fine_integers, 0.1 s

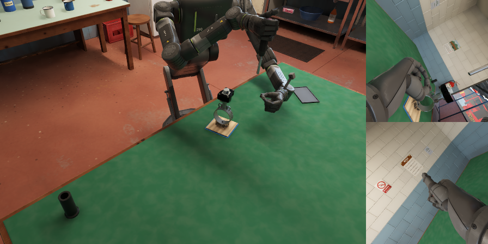R 609 88 474, 58 81 4, 81 -58 10, 0, tips 66 95 80, 22 38 67, 5 35 63, -11 34 63, -29 46 73. L 608 58 149, -10 -97 23, -99 10 1, 0, tips 18 -40 105, 19 -54 107, 6 -44 68, -10 -41 60, -22 -40 55. Base. Camera 1429 -578 835, -73 24 -64, 31 95 0
60911,8809,47386,-15944,-9246,-17446,0,6584,9498,7978,2180,3843,6725,480,3480,6276,-1118,3398,6281,-2886,4598,7289,60821,5753,14893,9733,-10669,12201,0,1799,-4015,10535,1897,-5353,10721,617,-4384,6782,-991,-4118,6047,-2150,-4026,5476,0,0,0

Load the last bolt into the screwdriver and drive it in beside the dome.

60893,8810,47438,-16000,-9280,-17405,0,6395,9551,7993,2194,4066,6400,489,3812,5874,-1211,3661,6031,-2890,4596,7180,60804,5760,14962,9737,-10676,12197,0,1808,-4140,10431,1902,-5250,10681,612,-4398,6812,-993,-4118,6052,-2077,-4006,5402,14,-6,-1
